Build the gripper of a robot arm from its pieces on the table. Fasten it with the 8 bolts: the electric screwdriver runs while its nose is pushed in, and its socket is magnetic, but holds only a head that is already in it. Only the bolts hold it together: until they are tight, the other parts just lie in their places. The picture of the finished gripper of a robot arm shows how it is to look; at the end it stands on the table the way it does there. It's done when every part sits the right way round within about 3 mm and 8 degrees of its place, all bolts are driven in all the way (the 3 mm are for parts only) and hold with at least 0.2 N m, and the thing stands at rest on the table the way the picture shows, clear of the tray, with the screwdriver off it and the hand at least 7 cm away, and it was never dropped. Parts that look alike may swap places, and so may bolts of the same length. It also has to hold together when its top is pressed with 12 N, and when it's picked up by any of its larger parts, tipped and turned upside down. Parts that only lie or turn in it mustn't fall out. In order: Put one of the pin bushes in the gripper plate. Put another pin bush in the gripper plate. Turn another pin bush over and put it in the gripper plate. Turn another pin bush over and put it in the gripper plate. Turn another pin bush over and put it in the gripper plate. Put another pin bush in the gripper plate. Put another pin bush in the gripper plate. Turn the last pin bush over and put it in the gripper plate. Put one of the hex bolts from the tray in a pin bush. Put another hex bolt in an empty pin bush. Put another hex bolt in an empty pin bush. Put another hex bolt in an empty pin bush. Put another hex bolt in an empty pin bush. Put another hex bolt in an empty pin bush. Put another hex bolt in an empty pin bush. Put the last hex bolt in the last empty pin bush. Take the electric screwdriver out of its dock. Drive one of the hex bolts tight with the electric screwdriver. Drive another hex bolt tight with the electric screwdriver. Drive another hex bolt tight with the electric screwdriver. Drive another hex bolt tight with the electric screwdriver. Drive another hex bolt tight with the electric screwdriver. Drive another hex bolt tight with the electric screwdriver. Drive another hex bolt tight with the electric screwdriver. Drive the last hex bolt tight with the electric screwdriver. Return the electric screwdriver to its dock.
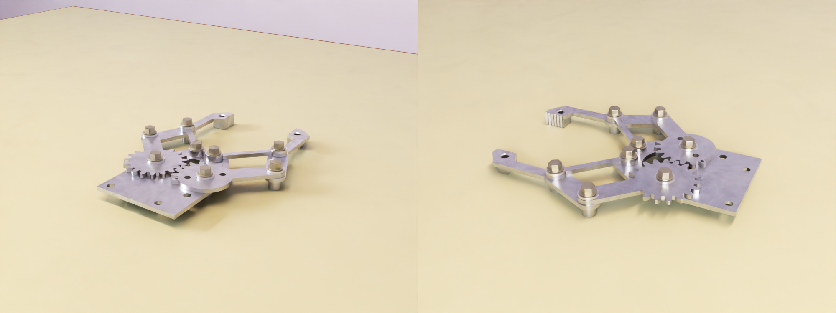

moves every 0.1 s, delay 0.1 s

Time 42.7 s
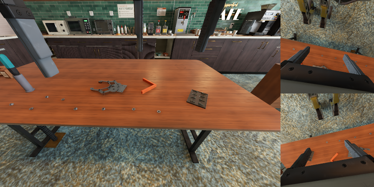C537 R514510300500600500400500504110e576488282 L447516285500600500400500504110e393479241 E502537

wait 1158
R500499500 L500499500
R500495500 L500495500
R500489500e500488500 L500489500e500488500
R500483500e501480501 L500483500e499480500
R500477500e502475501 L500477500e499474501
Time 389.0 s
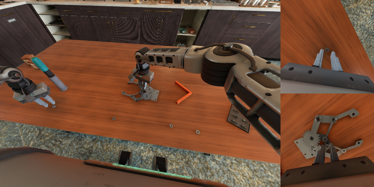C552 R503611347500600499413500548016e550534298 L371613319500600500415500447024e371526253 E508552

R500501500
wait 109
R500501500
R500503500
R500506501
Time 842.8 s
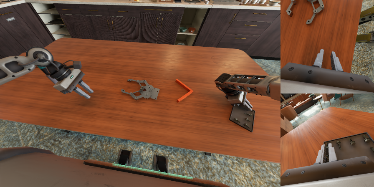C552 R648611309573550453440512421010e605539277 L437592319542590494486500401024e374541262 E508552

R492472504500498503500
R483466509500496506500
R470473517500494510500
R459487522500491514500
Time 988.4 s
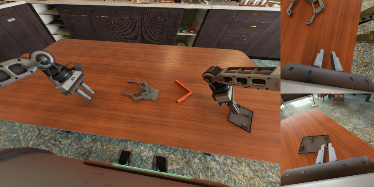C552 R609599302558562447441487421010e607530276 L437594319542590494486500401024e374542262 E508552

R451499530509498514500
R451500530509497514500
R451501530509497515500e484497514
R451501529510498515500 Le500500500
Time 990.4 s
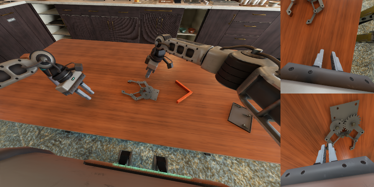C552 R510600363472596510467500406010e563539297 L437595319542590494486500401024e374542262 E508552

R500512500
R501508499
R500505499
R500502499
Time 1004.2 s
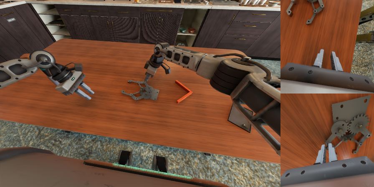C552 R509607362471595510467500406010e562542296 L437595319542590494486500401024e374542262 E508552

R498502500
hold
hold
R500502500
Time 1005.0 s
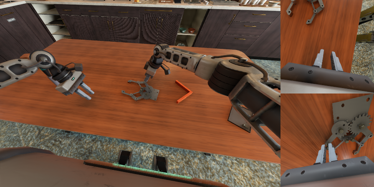C552 R509608363471595510467500406010e562542296 L437595319542590494486500401024e374542262 E508552

hold
hold
hold
hold
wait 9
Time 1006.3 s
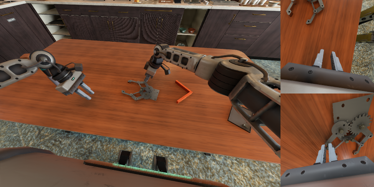C552 R509608363471595510467500406010e562542296 L437595319542590494486500401024e374542262 E508552

hold
hold
hold
hold
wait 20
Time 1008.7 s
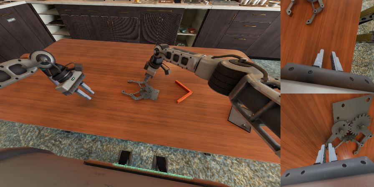C552 R509608363471595510467500406010e562542296 L437595319542590494486500401024e374542262 E508552

hold
hold
hold
hold
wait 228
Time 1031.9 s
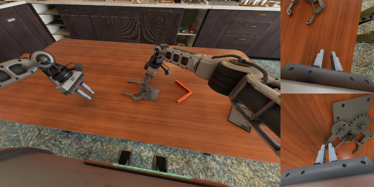C552 R509608363471595510467500406010e562542296 L437595319542590494486500401024e374542262 E508552

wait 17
R500501500
R500504500
R500506500
R500506499
hold
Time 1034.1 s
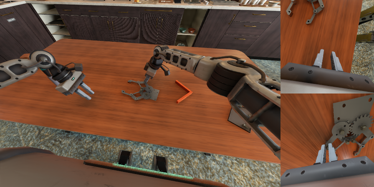C552 R509610362471595510467500406010e561543296 L437595319542590494486500401024e374542262 E508552

R500501500
R500501500500500500515
R500501500500500500507
hold
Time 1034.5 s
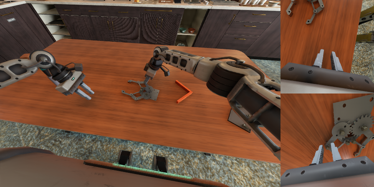C552 R509610362471595510467500406017e561544296 L437595319542590494486500401024e374542262 E508552

hold
R500495500
R500485500
R505477497499500499503
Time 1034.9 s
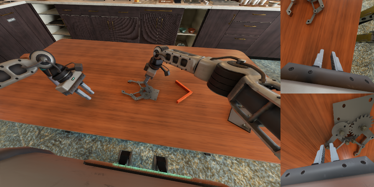C552 R509608362471595510467500406017e562542296 L437595319542590494486500401024e374542262 E508552

R515475491497501497500
R528479484495502493500
R539490476492503490500
R545499472491503488500
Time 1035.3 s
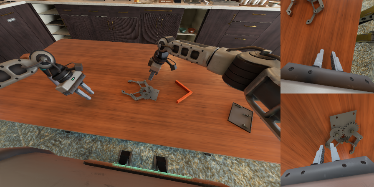C552 R520599356480598504464497407020e573536295 L437595319542590494486500401024e374542262 E508552

R548501471490503487500
R549501471490503486500
R550501471490503486500
R551502471490503487500
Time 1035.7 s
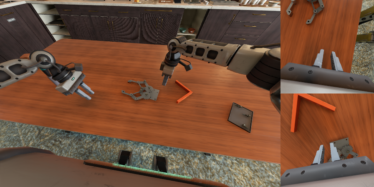C552 R544600341502599489458491410020e584532292 L437595319542590494486500401024e374542262 E508552

R551501471490503487500
R550501470490503486500
R549502469491503486500
R548502469491503487500
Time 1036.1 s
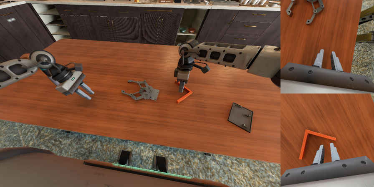C552 R562600330518595477453488413020e594530286 L437595319542590494486500401024e374542262 E508552

R547500470490503487500
R547499472490503487500
R548498473490503486500
R548498473490503486500
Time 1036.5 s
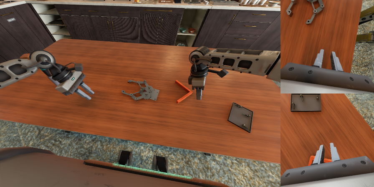C552 R586600316537584460445485418020e602529281 L437595319542590494486500401024e374542262 E508552

R547498472491503487500
R547498471491503487500
R548497470491503487500
R548497471491503487500
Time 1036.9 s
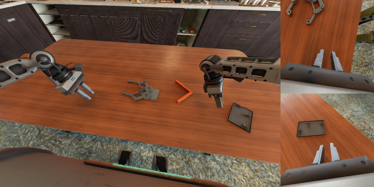C552 R607599302550570448439486422020e609529274 L437595319542590494486500401024e374542262 E508552

R548497472491503487500
R545501473491503487500
R538507476492502489500
R528513482494502492500
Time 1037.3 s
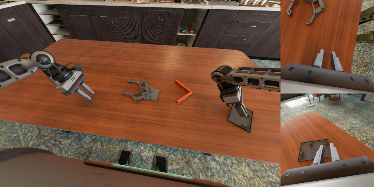C552 R625600291558553438433487427020e613531269 L437595319542590494486500401024e374542262 E508552

R516516490497501495500
R506516496499500498500
R501513499
R500510500
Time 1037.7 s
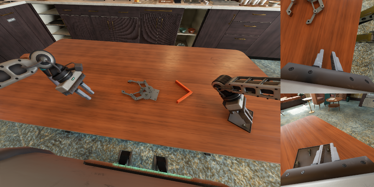C552 R628606289559550437432488428020e612535269 L437595319542590494486500401024e374542262 E508552

R499506500
R499503500
R500502500
hold
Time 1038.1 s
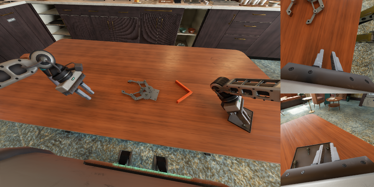C552 R627608289559550437432488427020e612536270 L437595319542590494486500401024e374542262 E508552

R500500500
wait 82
R501501500
R503505497
R504508494500501500500
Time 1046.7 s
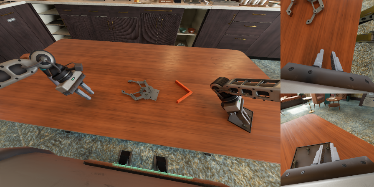C552 R628608289559550437432488427020e612536270 L437595319542590494486500401024e374542262 E508552

R504509495
R502508499
R500506500
R500505500
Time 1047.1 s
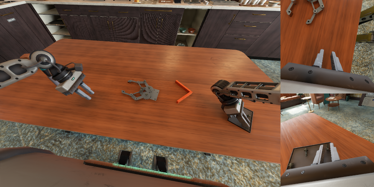C552 R629612288558550436432488428020e612538270 L437595319542590494486500401024e374542262 E508552

R500504500
hold
R499501500
hold
